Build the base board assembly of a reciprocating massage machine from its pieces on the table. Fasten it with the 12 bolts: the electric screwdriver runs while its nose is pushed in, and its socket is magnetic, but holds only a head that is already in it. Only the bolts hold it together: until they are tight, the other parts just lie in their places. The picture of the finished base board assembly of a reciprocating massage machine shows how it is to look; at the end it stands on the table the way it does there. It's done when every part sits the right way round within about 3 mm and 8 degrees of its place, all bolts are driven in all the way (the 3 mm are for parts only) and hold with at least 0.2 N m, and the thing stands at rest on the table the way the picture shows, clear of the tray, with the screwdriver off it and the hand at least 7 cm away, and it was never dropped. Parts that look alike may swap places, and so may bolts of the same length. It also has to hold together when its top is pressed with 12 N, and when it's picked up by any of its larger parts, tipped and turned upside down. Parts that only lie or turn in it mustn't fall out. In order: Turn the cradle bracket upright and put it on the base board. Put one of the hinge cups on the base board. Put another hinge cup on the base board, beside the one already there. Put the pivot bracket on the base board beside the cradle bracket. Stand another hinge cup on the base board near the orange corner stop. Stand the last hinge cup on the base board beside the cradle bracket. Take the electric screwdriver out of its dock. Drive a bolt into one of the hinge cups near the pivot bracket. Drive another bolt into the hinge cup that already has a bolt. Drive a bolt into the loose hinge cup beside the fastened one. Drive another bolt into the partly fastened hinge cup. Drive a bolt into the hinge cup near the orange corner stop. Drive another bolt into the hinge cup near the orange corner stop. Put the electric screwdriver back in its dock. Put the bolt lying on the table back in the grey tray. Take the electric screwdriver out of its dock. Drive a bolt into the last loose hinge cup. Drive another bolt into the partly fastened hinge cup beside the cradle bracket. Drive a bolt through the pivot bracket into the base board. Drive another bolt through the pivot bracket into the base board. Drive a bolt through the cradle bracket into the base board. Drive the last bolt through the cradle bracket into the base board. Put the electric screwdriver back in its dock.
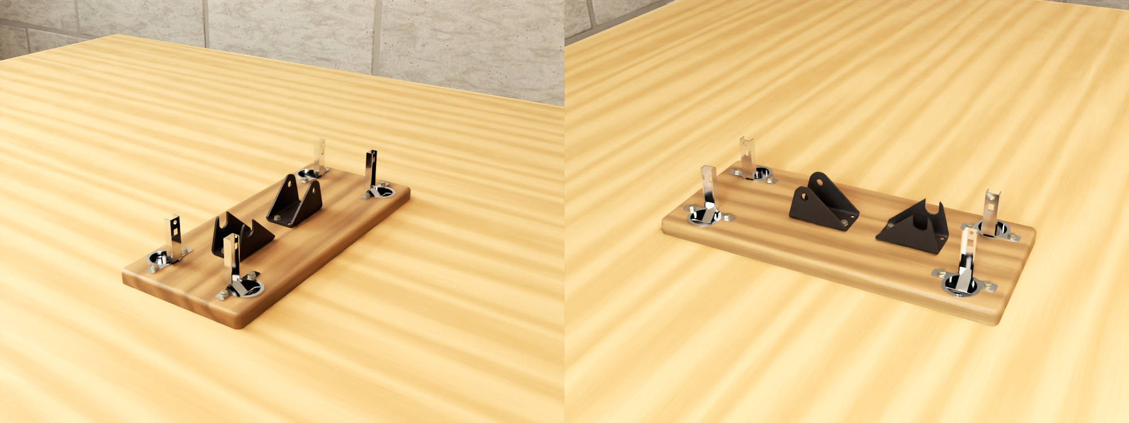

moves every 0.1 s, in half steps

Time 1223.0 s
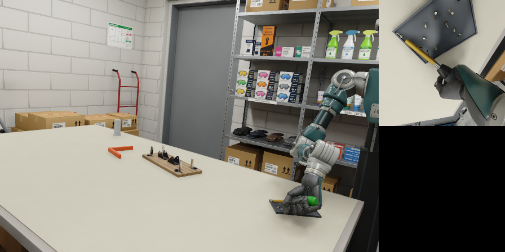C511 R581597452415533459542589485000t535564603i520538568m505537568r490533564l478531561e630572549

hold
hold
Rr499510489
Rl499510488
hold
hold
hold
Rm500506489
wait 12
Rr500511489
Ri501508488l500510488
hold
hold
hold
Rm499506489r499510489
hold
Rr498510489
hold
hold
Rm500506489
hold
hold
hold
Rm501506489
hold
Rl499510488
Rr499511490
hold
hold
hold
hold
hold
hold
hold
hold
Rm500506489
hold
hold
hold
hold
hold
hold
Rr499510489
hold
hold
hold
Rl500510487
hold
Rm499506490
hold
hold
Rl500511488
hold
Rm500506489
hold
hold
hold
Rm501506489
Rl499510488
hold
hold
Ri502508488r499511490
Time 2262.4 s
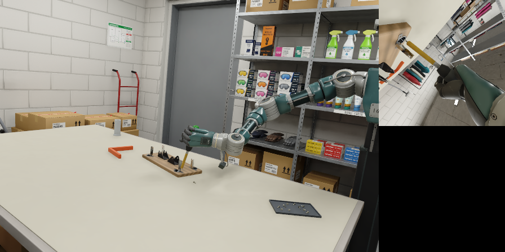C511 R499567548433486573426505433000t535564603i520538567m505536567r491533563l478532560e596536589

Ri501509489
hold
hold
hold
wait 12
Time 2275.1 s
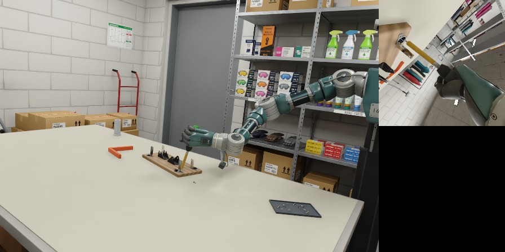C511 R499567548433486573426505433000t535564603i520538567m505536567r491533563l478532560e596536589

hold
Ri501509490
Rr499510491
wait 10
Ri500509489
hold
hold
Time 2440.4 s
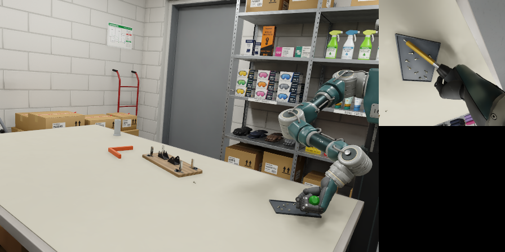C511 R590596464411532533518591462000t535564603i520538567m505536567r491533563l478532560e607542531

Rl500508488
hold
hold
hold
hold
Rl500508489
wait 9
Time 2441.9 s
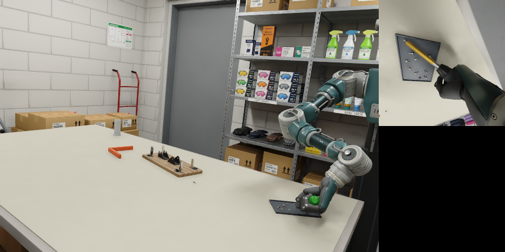C511 R590596464411532533518591462000t535564603i520538567m505536567r491533563l478532560e607542531

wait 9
Ri500509488
hold
hold
hold
hold
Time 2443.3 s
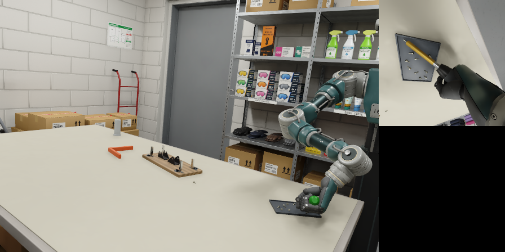C511 R590596464411532533518591462000t535564603i520538567m505536567r491533563l478532560e607542531

hold
hold
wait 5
Ri501509489
hold
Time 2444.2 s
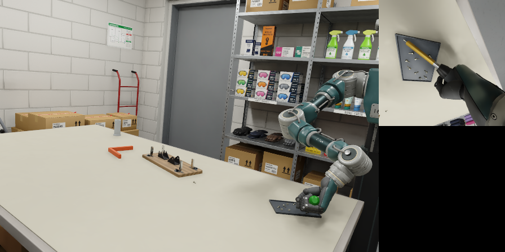C511 R590596464411532533518591462000t535564603i520538567m505536567r491533563l478532560e607542531

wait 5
Rr498511491
hold
hold
hold
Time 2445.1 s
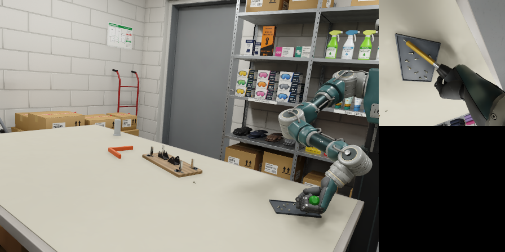C511 R590596464411532533518591462000t535564603i520538567m505536567r490533563l478532560e607542531

hold
hold
hold
hold
hold
Rr499511491
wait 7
Rl501509488
hold
hold
hold
Rr499511492
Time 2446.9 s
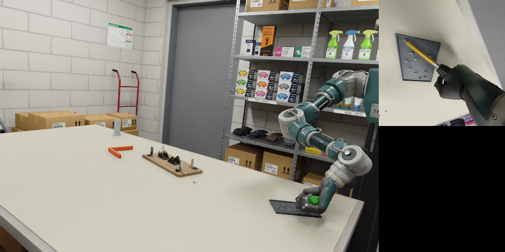C511 R590596464411532533518591462000t535564603i520538567m505536567r491533563l478532560e607542531

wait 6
Rl500508489
hold
hold
Rm500508494
hold
Rr499511491
hold
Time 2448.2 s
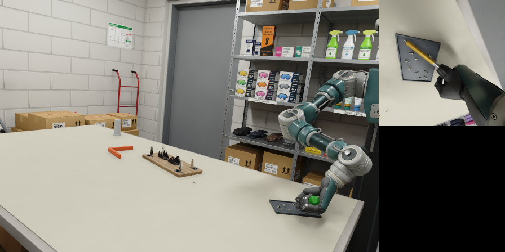C511 R590596464411532533518591462000t535564603i520538567m506536568r491533563l478532560e607542531

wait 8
Rl500508489
hold
hold
Rm499508493
hold
hold
Rm500508493
hold
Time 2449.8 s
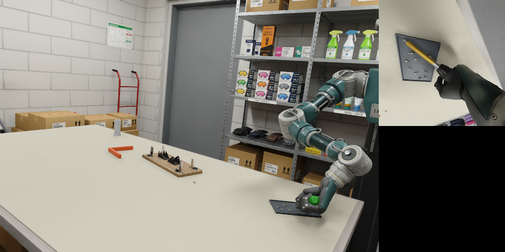C511 R590596464411532533518591462000t535564603i520538567m505536567r491533563l478532560e607542531

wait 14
Rl500508488
hold
Ri501508488
hold
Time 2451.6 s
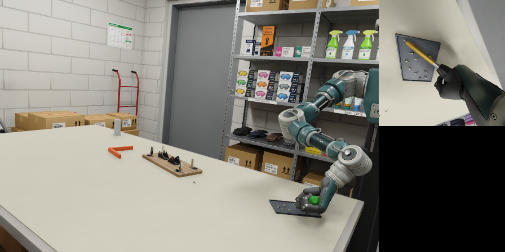C511 R590596464411532533518591462000t535564603i520538567m505536567r491533563l478531560e607542531

R503492501498502501500
R503484503495502504500e494490501
R498470510492504508500
R488460518489506511500r498511491
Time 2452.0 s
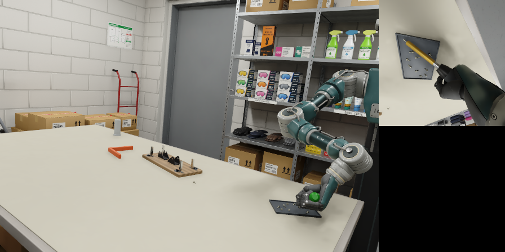C511 R589592465411530534514590458000t535564603i520538567m505536567r491533563l478531560e605541532

R473458529488508514500
R456460540487508516500i501509489
R444462548485508517500
R439464550485508517500
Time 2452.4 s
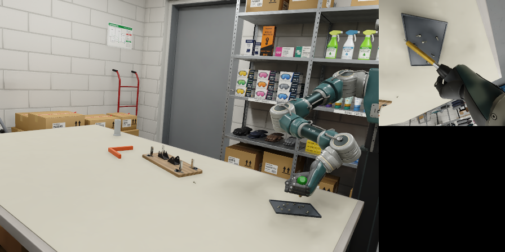C511 R580584473410523536501586449000t535564603i520538567m505536567r490533563l478531560e599538542

R439468550487510514500
R439470552487510514500
R440470554487510514500
R440470554487512514500
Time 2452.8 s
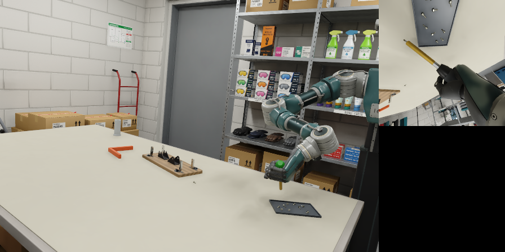C511 R566577484410517541488579441000t535564603i520538567m505536567r490533562l478531560e594534555

R440472554485512515500e483476553
R442474553485510515500r499511492l501509489
R444474557486510513500
R444476558486512513500
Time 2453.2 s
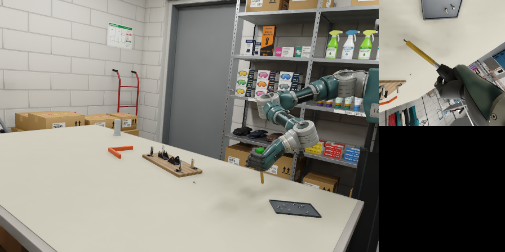C511 R554572495412512546475571434000t535564603i520538567m505536567r490533563l478532560e591529567

R441474560484514513500m500508494
R436472564484514513500
R435474567484514513500
R434476569483514511500
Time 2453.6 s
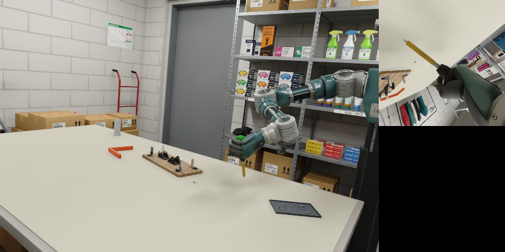C511 R540567509416509554462560430000t535564603i520538567m506536568r491533563l478532560e590525579

R434476569481514512500
R436476569481516512500i500509489l500508489e501474543
R436480569483516511500
R436480569481516510500
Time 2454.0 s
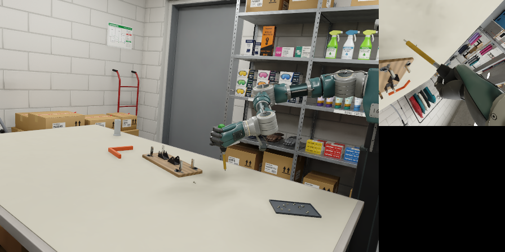C511 R523562526423509563447545428000t535564603i520538567m506536568r491533563l478532560e590520589

R436482570481516510500
R436484570482516510500
R436486570482516508500
R436488570479516507500
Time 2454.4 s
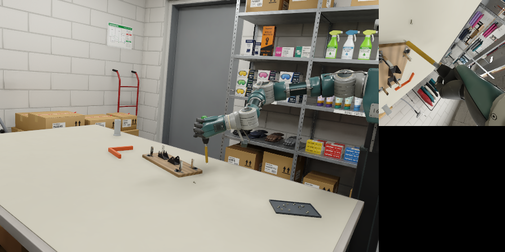C511 R509559542431514571435530430000t535564603i520538567m506536568r491533563l478532560e591518595

R436488569479516507500i501509489
R436488569479516507500
R439492567481516506500
R441496566481516506500r499511491e498496494
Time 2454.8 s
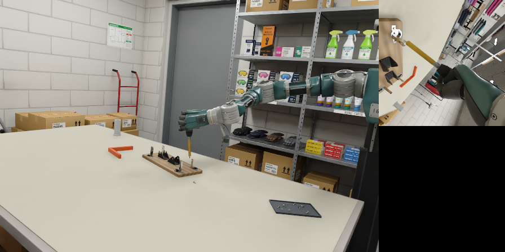C511 R494558557439521577425517436000t535564603i520538567m506536568r491533563l478532560e592517597

R454506554483514505500
R469516539484512503500
R489530524487508501500
R500538515490506502500m500508493l500508489
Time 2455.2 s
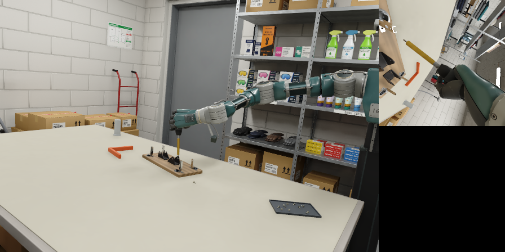C511 R486561566446528579419508442000t535564603i520538567m506536567r491533563l478532560e591518595

R506536508492504501500
R508524503494502501500
R507510501
hold
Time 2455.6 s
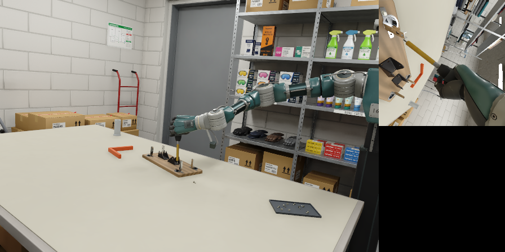C511 R487568568447531579418505443000t535564603i520538567m506536567r491533563l478532560e592520594

R504498500
R504498500498502501500
hold
hold
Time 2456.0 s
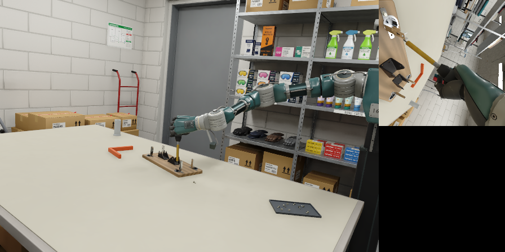C511 R487569568448531579417504444000t535564603i520538567m506536567r491533563l478532560e592520594

hold
hold
hold
hold
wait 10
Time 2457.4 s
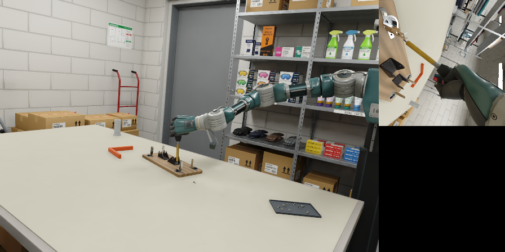C511 R487568568448531579417504444000t535564603i520538567m506536567r491533563l478532560e592520594

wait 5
Ri501509490m499508494
hold
Rr499511492
hold
hold
hold
